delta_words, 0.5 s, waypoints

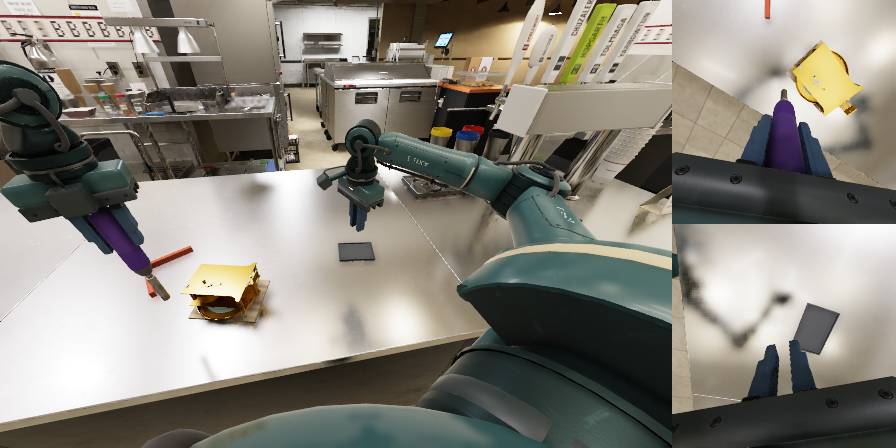R 53 346 444, 0 100 0, -56 0 83, 14. L -349 246 271, 0 100 0, 86 0 52, 30. Base. Head -34 38. Camera 526, 0 62 79, 100 0 0

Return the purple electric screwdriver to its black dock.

R right 0 L left 104 up 3 near 51 ccw 6 close 15 B500499500 E501500
